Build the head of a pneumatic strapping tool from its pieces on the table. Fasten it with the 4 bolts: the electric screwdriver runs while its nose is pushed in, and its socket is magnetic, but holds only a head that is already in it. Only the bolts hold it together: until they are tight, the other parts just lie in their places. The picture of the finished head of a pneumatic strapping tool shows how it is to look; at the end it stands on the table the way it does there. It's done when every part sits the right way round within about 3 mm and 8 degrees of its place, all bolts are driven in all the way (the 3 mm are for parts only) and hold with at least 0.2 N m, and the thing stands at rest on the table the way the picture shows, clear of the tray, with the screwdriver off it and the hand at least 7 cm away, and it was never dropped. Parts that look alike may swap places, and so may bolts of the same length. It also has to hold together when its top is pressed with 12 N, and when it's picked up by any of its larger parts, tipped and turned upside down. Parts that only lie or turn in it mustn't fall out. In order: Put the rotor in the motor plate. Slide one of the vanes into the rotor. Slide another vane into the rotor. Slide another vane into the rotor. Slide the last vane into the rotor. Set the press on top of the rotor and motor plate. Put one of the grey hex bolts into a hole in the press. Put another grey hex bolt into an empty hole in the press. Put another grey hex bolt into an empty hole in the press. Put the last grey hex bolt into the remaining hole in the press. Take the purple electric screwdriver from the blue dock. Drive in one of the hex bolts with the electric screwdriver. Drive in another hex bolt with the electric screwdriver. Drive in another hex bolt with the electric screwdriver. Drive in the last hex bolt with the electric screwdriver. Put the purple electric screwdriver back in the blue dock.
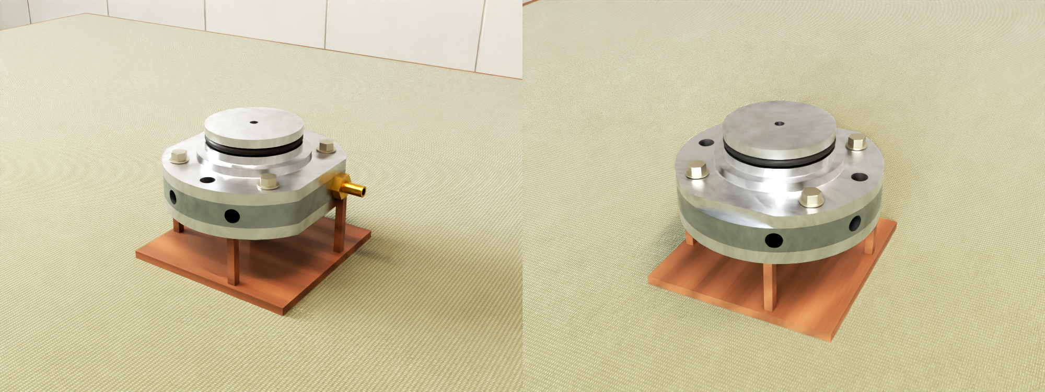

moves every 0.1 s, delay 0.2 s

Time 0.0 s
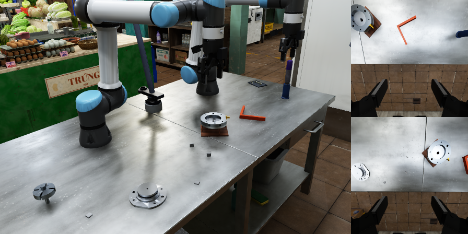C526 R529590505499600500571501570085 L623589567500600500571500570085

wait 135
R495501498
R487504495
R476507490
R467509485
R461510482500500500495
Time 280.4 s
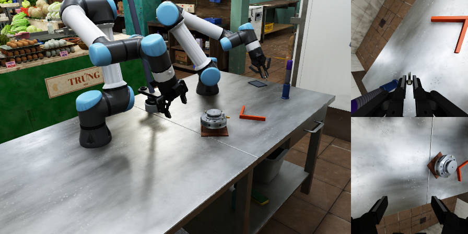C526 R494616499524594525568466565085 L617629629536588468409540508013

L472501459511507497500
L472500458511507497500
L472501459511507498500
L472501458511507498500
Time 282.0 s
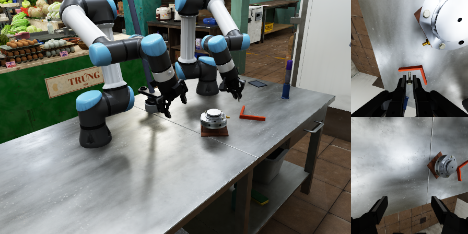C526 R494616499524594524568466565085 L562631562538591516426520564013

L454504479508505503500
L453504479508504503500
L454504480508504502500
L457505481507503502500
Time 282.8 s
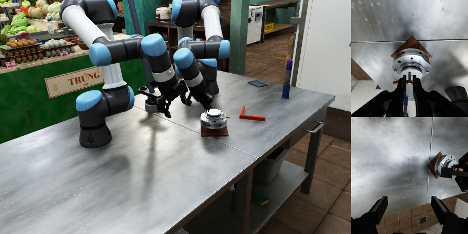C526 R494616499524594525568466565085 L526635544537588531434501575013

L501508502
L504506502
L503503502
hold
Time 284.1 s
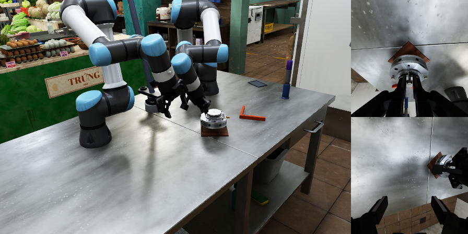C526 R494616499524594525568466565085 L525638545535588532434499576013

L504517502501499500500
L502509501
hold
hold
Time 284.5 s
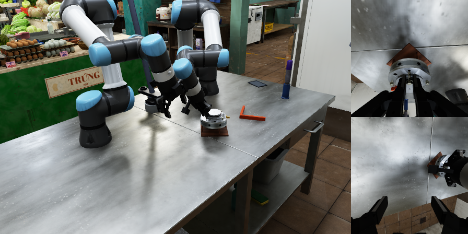C526 R494616499524594525568466565085 L526644545535587533434498575013

hold
L500501500
L500504500
L500506500
L500504500
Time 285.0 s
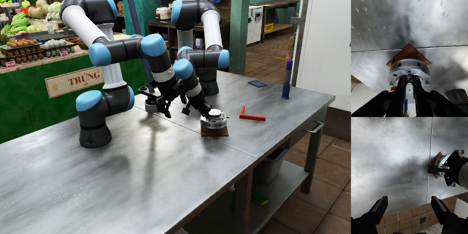C526 R494616499524594525568466565085 L526644545535587533434498575013

hold
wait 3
L500503500
L500506500
L500505500
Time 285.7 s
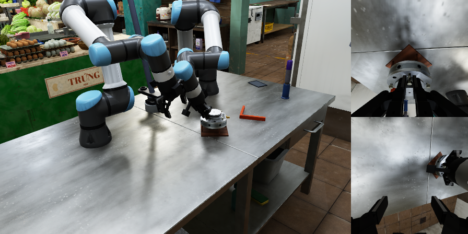C526 R494616499524594525568466565085 L526646545535588533434498575013

hold
hold
hold
hold
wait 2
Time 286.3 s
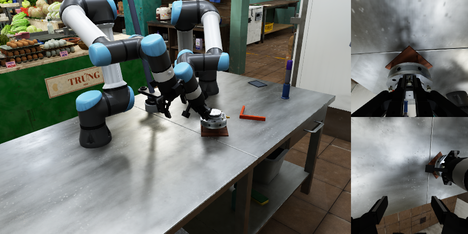C526 R494616499524594525568466565085 L526647545535587533434498575013

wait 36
L500500500500500500514
L500500500500500500506
hold
hold
L500496500
L499487498
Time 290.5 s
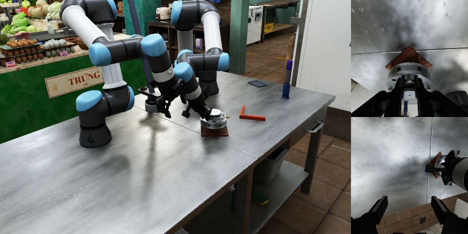C526 R494616499524594525568466565085 L526647545535587533434498575020

L501481500
L508480506499500501500
L519483514499500502505
L529486522499500502500
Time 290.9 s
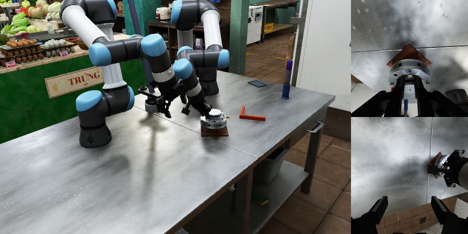C526 R494616499524594525568466565085 L528640546535588533434498575019

L536489528498500502504
L540489529497500502500
L540489529498500502500
L540489529498500503500
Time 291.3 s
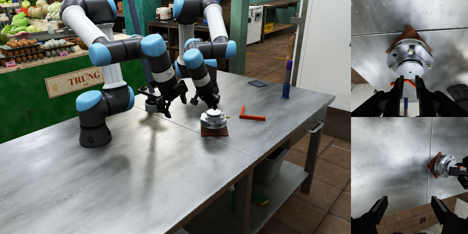C526 R494616498524594525568466565085 L540636556532590530434498575024

L540488528497500503504
L540488527497500502500
L540488528498500502500
L539489528498500503503
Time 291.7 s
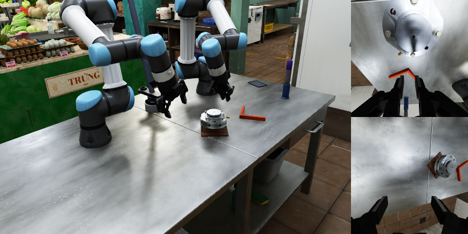C526 R494616499524594525568466565085 L557631569528592526434498575027

L539489529497500503506
L538490530497500503500
L539490531497500503500
L539490530497500503500
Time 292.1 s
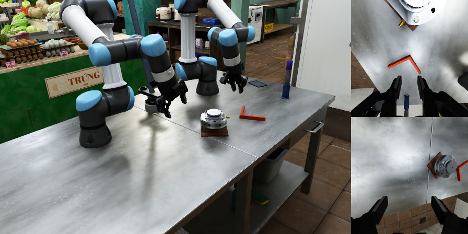C526 R494616499524594525568466565085 L574626582523595522434499575034

L539488529497500503505
L539488529498500503500
L540488529498500503503
L539489529497500504500
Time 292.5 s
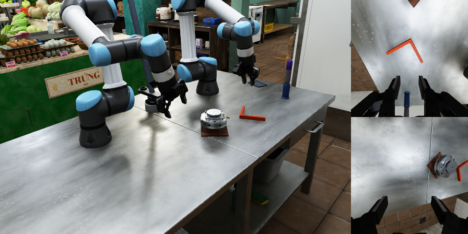C526 R494616499524594525568466565085 L590622595518597517434499575039

L539489529497500504503
L541490529497500503500
L540490529498500503503
L540489530498500503500
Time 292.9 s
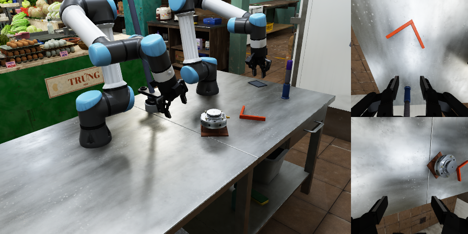C526 R494616499524594525568466565085 L607617608512599512434499576044

L540489530498500503500
L541489530498500503500
L540490530498500503504
L540491531498500502500
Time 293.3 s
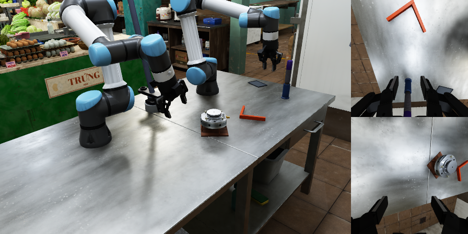C526 R494616499524594525568466565085 L624612622507599507435499576046

L539491530498500502503
L539490530498500502500
L540489530498500502500
L538489528498500502500
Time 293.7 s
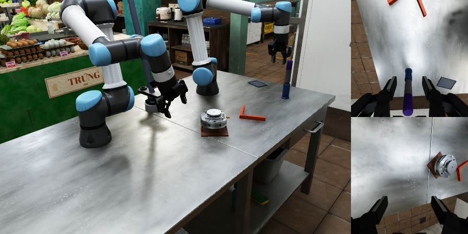C526 R494616499524594525568466565085 L643607637503600503435500576053

L534492525499499502500
L527496521
L519500514500500501505
L510504507
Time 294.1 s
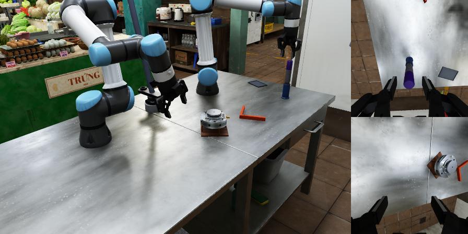C526 R494616499524594525568466565085 L656604647500600500434500575053

L504507502
L501506501
L500504500500500500497
hold
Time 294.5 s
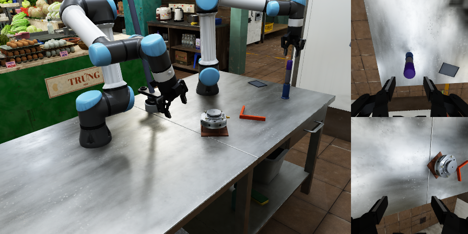C526 R494616499524594525568466565085 L660606650499600500435499576058

hold
hold
hold
hold
